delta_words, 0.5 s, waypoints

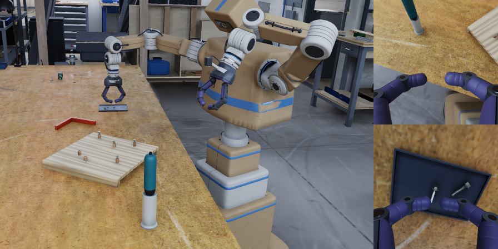R -351 650 1993, 0 100 0, -92 0 -38, 10, tips 0 -14 130, 0 13 131. L 75 384 1171, -44 85 -29, -55 0 83, 23, tips 0 20 130, 0 -19 131. Base. Camera 1440, 2 35 94, 100 -5 0

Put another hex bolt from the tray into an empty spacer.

R right 1 down 30 away 2 tipaway 0t500499500i500500500 L left 1 up 1 away 2 tipaway 0 close 1t500500500i500500500 B500500500
